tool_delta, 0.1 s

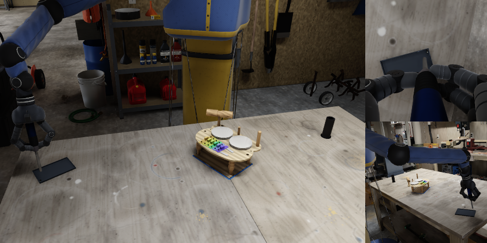R -574 666 949, 5 97 -25, -93 -4 -37, 11, tips 0 -19 157, 15 14 159, -15 13 159. Base. Camera 793, 0 50 87, 100 0 0

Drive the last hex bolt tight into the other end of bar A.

R516502498502480483490t500514493i500489495m500487491 B500500500
